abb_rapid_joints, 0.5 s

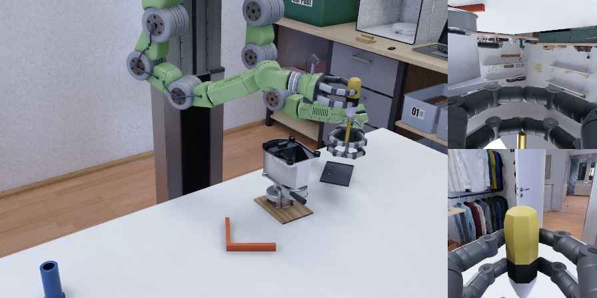R joints -27 -30 82 65 16 -36 93, 621 89 1116, 86 50 -7, 50 -87 0, 26, tips 18 -21 146, 18 21 145, -18 21 146, -18 -21 146. L joints 13 -2 28 73 106 -80 -146, 625 85 943, 59 -81 -5, 81 59 -1, 0, tips 18 6 129, 18 -5 129, -18 -7 129, -18 7 129. Torso joints 664. Base. Camera 1478 -949 1597, -73 51 -45, 57 82 1
T_ROB_R: MoveAbsJ [-26.6,-29.6,81.6,65.1,15.8,-36.2,93.3], vmax, fine, tool0;
T_ROB_R: g_MoveTo 26.2;
T_ROB_R: Set_thumb [18.4,-21.0,145.7];
T_ROB_R: Set_index [18.4,21.2,145.3];
T_ROB_R: Set_middle [-18.4,20.8,145.7];
T_ROB_R: Set_ring [-18.4,-21.4,145.6];
T_ROB_L: MoveAbsJ [13.0,-2.5,28.4,72.9,106.0,-80.0,-146.4], vmax, fine, tool0;
T_ROB_L: g_MoveTo 0.0;
T_ROB_L: Set_thumb [18.4,5.8,129.2];
T_ROB_L: Set_index [18.4,-5.5,128.8];
T_ROB_L: Set_middle [-18.4,-6.9,129.4];
T_ROB_L: Set_ring [-18.4,6.8,129.5];
Set_torso [663.8];
Set_base [0.0,0.0,0.0];

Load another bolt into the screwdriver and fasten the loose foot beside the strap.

T_ROB_R: MoveAbsJ [-26.5,-29.6,80.9,65.0,15.8,-35.2,92.7], vmax, fine, tool0;
T_ROB_R: g_MoveTo 11.2;
T_ROB_R: Set_thumb [18.4,10.2,129.9];
T_ROB_R: Set_index [17.4,-23.8,117.3];
T_ROB_R: Set_middle [-19.4,-26.5,114.3];
T_ROB_R: Set_ring [-19.4,23.6,117.6];
T_ROB_L: Set_thumb [18.4,0.7,126.0];
T_ROB_L: Set_index [18.4,2.2,124.2];
T_ROB_L: Set_middle [-18.4,1.8,124.2];
T_ROB_L: Set_ring [-18.4,-1.4,124.7];
Set_base [-0.1,0.1,0.0];
